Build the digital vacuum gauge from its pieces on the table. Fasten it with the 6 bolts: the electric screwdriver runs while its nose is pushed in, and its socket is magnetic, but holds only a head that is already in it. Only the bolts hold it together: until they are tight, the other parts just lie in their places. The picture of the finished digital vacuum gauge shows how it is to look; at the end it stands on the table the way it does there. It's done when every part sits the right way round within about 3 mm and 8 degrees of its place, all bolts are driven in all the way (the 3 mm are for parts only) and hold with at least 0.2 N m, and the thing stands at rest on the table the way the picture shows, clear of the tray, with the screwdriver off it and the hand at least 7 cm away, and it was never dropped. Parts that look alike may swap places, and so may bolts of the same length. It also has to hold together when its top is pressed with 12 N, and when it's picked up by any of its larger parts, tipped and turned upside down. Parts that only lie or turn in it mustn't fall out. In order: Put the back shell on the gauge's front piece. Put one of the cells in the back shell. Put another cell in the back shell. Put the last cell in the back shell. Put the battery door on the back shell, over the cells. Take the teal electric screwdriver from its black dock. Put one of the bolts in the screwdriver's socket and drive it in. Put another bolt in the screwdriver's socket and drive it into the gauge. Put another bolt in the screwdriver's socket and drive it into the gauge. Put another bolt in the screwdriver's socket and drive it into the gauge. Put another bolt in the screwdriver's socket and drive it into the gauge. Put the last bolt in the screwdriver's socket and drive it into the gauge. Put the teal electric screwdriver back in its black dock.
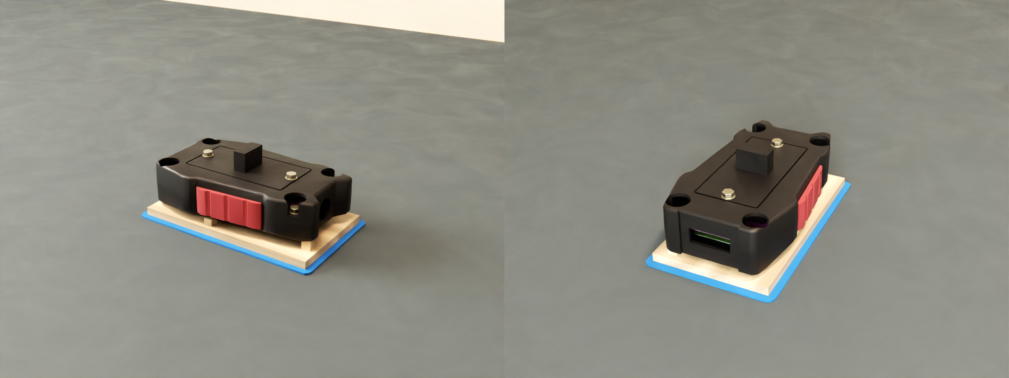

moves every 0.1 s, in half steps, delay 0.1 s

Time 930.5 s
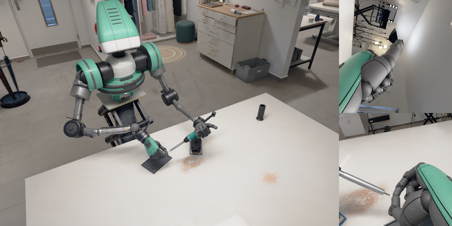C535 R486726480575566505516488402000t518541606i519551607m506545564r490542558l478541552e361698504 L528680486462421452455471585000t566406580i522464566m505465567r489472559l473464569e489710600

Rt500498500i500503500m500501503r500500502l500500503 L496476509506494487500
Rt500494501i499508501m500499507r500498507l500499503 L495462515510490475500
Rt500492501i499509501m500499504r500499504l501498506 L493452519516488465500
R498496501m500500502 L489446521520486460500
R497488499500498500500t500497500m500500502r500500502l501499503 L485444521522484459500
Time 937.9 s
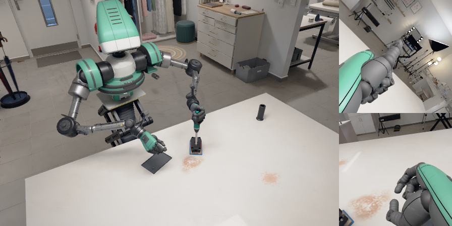C535 R484713479574566513527488404004t518533607i518561608m506544574r490541566l479539560e357690498 L517676490446499416416504554000t566406580i522464565m505465567r489472558l473464569e530670626

L499504498
L500502500
hold
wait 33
L501500502
L500500504
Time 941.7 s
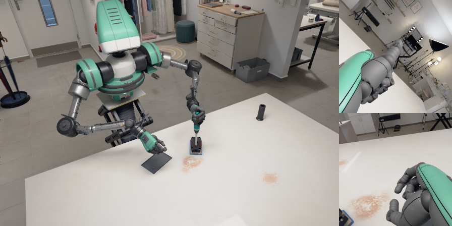C535 R484713479574566513526488404004t518533607i518561608m506544574r490541566l479539560e357690498 L517677490446499416416504554000t566406580i522464565m505465567r489472558l473464569e529671626

hold
L498502501
hold
hold
L502500499
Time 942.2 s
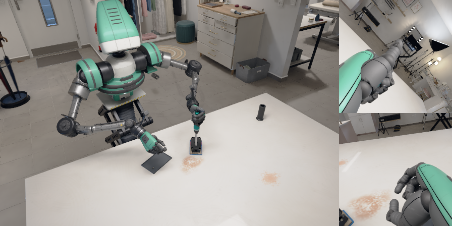C535 R484713479574566513526488404004t518533607i518561608m506544574r490541566l479539560e357690498 L517678490446499416416504554000t566406580i522464565m505465567r489472558l473464569e529671626

hold
L503500501
L502500503
L500502504
L498500504
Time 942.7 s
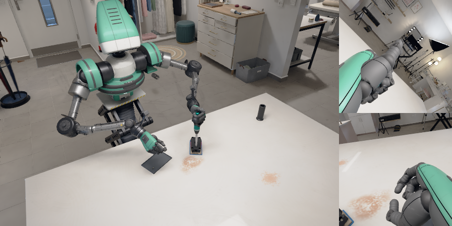C535 R484713479574566513527488404004t518533607i518561608m506544574r490541566l479539560e357690498 L518678490446499416416504554000t566405580i522464565m505465567r489472558l473464569e529672626

L497500502
L497500499
L498502497
hold
L502500499
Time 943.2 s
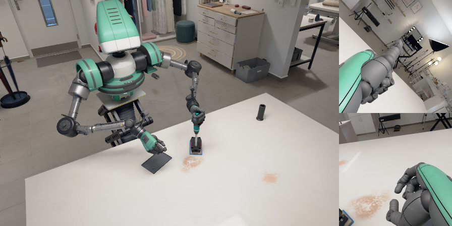C535 R484713479574566513526488404004t518533607i518561608m506544574r490541566l479539560e357690498 L517679490446499416416504554000t566405580i522464565m505465567r489472558l473464569e529672626

L504500502
hold
L499502503
hold
R500500500 L498502501
hold
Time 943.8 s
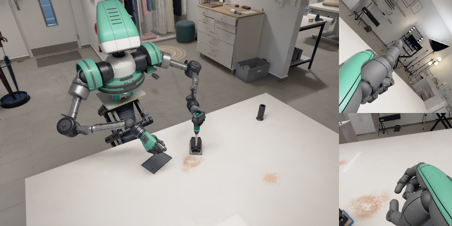C535 R484713479574566513526488404004t518533607i518561608m506544574r490541566l479539560e357690498 L517679490446499416416504554000t566406580i522464565m505465567r489472558l473464569e529672626

hold
hold
Le494516501
hold
hold
hold
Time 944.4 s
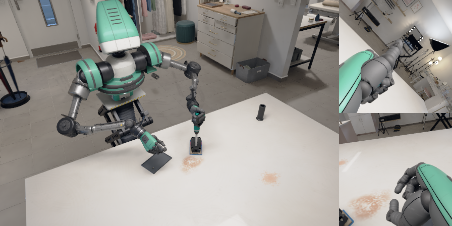C535 R484713479574566513526488404004t518533607i518561608m506544574r490541566l479539560e357690498 L517679490446500416416504554000t566406580i522464565m505465567r489472558l473464569e528674626

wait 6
L500502500
L500504500
L500506500
L500506500
L500506500
hold
L501506502
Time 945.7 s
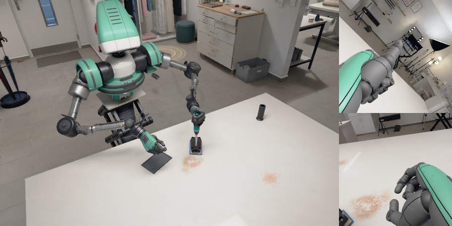C535 R484713479574566513526488404004t518533607i518561608m506544574r490541566l479539560e357690498 L517679490446500416416505554000t566406580i522464565m505465567r489472558l473464569e528674626

hold
hold
L502506499
hold
Lm500498495
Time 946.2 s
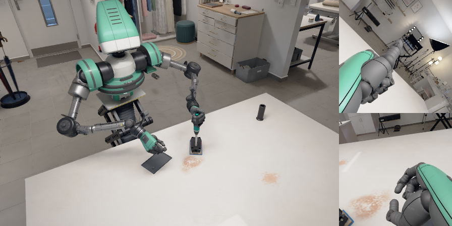C535 R484713479574566513526488404004t518533607i518561608m506544574r490541566l479539560e357690498 L517680490446500416416505554000t566406580i522464565m505465567r489472558l473464569e528675626

L500506500
hold
hold
L501506502
hold
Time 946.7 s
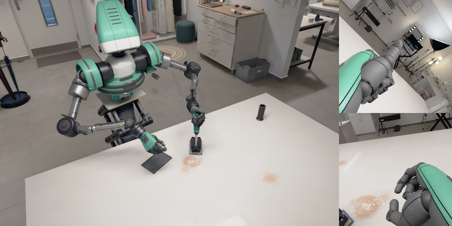C535 R484713479574566513526488404004t518533607i518561608m506544574r490541566l479539560e357690498 L517680490446500416416504554000t566406580i522464565m505465567r489472558l473464569e528675626

hold
L500506500
hold
L502508499
hold
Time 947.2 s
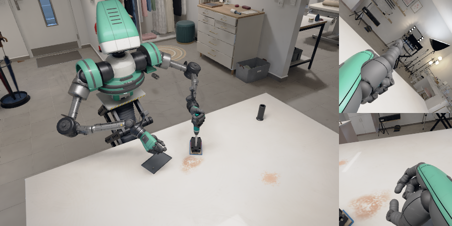C535 R484713479574566513526488404004t518533607i518561608m506544574r490541566l479539560e357690498 L517680490446500416416505554000t566406580i522464565m505465567r489472558l473464569e528675626

hold
hold
hold
hold
L501506502
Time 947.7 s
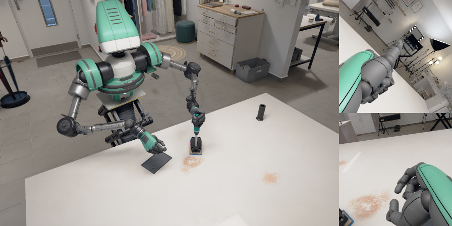C535 R484713479574566513526488404004t518533607i518561608m506544574r490541566l479539560e357690498 L517680490446500416416504554000t566406580i522464565m505465567r489472558l473464569e528675626

hold
hold
L500506500
hold
L500508500
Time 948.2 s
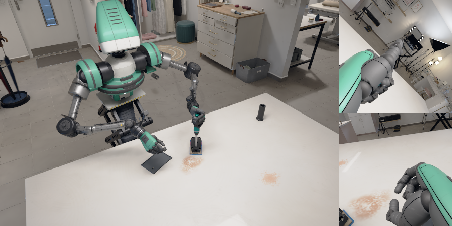C535 R484713479574566513526488404004t518533607i518561608m506544574r490541566l479539560e357690498 L517681490446500416416504554000t566406580i522464565m505465567r489472558l473464569e527675626

hold
hold
hold
hold
hold
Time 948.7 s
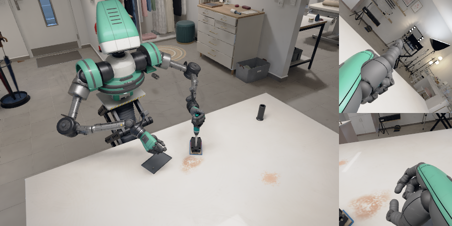C535 R484713479574566513526488404004t518533607i518561608m506544574r490541566l479539560e357690498 L517681490446500416416505554000t566406580i522464565m505465567r489472558l473464569e527675626

hold
hold
L500508500
hold
hold
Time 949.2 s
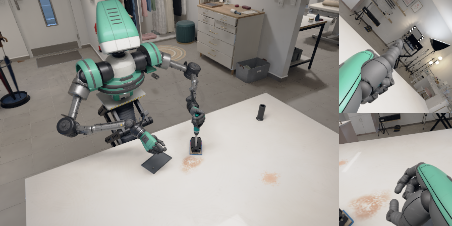C535 R484713479574566513526488404004t518533607i518561608m506544574r490541566l479539560e357690498 L517681490446500416416505554000t566406580i522464565m505465567r489472558l473464569e527676626

hold
hold
hold
hold
Li500498496
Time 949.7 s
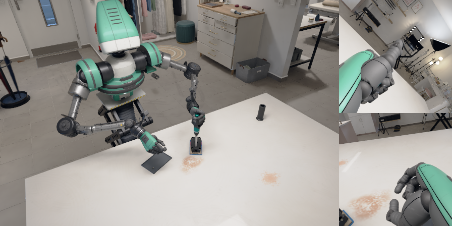C535 R484713479574566513526488404004t518533607i518561608m506544574r490541566l479539560e357690498 L517681490446500416416505554000t566406580i522464565m505465567r489472559l473464569e527676626

L501506502
hold
hold
hold
Le491518501
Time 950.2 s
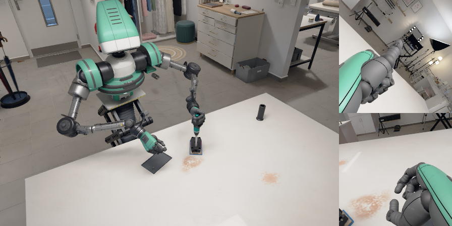C535 R484713479574566513526488404004t518533607i518561608m506544574r490541566l479539560e357690498 L517681490446500416416505554000t566406580i522464565m505465567r489472558l473464569e527676626

hold
hold
hold
hold
hold
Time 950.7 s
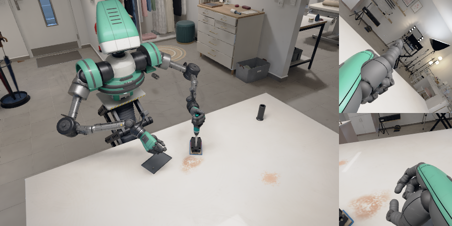C535 R484713479574566512526488404004t518533607i518561608m506544574r490541566l479539560e357690498 L517681490446500416416505554000t566406580i522464565m505465567r489472558l473464569e527677627

hold
L500506500
hold
hold
hold
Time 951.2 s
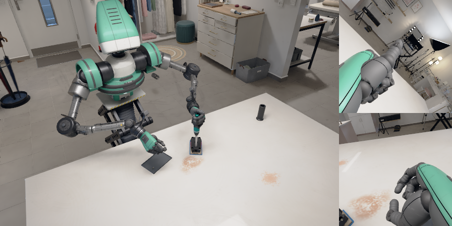C535 R484713479574566513526488404004t518533607i518561608m506544574r490541566l479539560e357690498 L517681490446500416416505554000t566406580i522464565m505465567r489472558l473464569e527677626

hold
hold
hold
hold
hold
